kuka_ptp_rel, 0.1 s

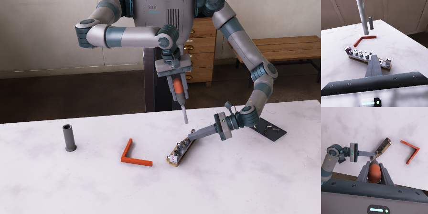R joints 94 12 -83 80 -81 88 67, 642 55 260, -4 21 -98, 3 -98 -21, 35. L joints 39 37 -46 80 -65 64 -78, 630 108 42, 2 -92 -40, -100 -2 0, 0. Torso joints 676. Base. Camera 1829 -33 1032, -82 1 -57, 1 100 -1

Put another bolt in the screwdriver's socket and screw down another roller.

R: PTP_REL {A1 -0.42, A2 1.18, A3 0.59, A4 1.75, A5 0.13, A6 -0.87, A7 0.49}
R: GRIP(25.3)
L: PTP_REL {A1 -0.44, A2 1.17, A3 1.13, A4 2.73, A5 -1.48, A6 -0.63, A7 2.94}
